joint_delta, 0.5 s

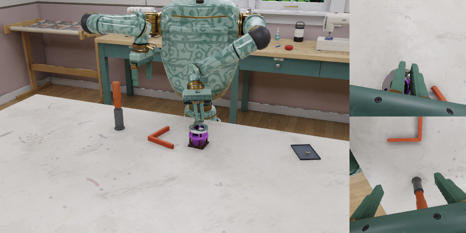R joints 109 48 -95 116 -119 110 -41, 440 -200 241, 0 -1 -100, 96 -28 0, 96. L joints 102 9 -121 102 73 -98 -24, 550 52 125, 70 19 -69, 29 -96 3, 11. Torso joints 293. Base. Camera 1846 183 705, -90 -16 -40, -17 99 -1

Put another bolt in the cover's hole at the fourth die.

R500501500500500499500500 L486462493471489485501490 B500500500
